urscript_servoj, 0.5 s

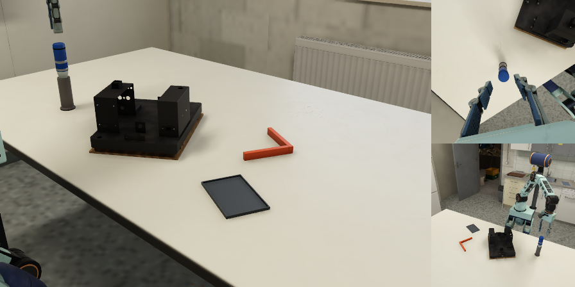R joints -45 31 -13 77 7 73 55, 475 335 266, 0 0 -100, -38 -93 0, 60. Torso joints 313. Base. Camera -203 -953 514, 66 62 -42, 69 -73 0
servoj([-0.7919, 0.5431, -0.2203, 1.3449, 0.1162, 1.2678, 0.9517])
rq_move(144)
set_torso([0.313])
set_base([0.000, 0.000, 0.0000])

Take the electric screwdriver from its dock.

servoj([-0.7886, 0.5764, -0.2113, 1.4300, 0.1233, 1.1496, 0.9440])
